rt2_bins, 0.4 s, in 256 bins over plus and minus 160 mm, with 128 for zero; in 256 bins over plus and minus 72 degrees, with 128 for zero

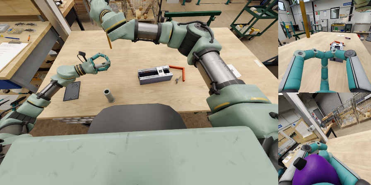R 651 178 395, 86 50 -3, 20 -40 -90, 10, tips 0 -1 136, -14 -8 56, 18 -12 84. L 531 149 187, 41 -91 -1, -80 -36 47, 0, tips 0 8 131, 7 -4 131, -7 -4 131. Base. Camera 92 -1 572, 49 -3 -87, -5 -100 0

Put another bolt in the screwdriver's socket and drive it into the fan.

0 128 128 128 128 128 128 255 128 128 128 128 128 128 128 128 128 136 108 129 127 127 128 255 128 128 128 128 128 128 128 128 128 128 128 128
